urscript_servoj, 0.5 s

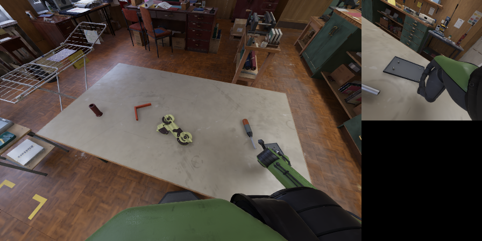R joints -27 51 106 -87 123, 289 -532 803, 15 -18 -97, -16 -97 16, 0, tips 18 41 106, 20 53 107, 7 45 64, -10 42 57. Torso joints 735. Base. Head -5 54. Camera 123 -7 1481, 59 -5 -81, -9 -100 0
servoj([-0.4748, 0.8846, 1.8539, -1.5196, 2.1523])
rq_move(255)
set_thumb([0.018, 0.041, 0.106])
set_index([0.020, 0.053, 0.107])
set_middle([0.007, 0.045, 0.064])
set_ring([-0.010, 0.042, 0.057])
set_torso([0.735])
set_base([0.000, 0.000, 0.0000])
set_head([-0.0862, 0.9407])

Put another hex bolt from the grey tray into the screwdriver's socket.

servoj([-0.2932, 0.7296, 1.7533, -1.3971, 1.9469])
set_thumb([0.018, 0.044, 0.104])
set_index([0.019, 0.051, 0.106])
set_middle([0.007, 0.044, 0.063])
set_base([0.000, 0.000, -0.0003])
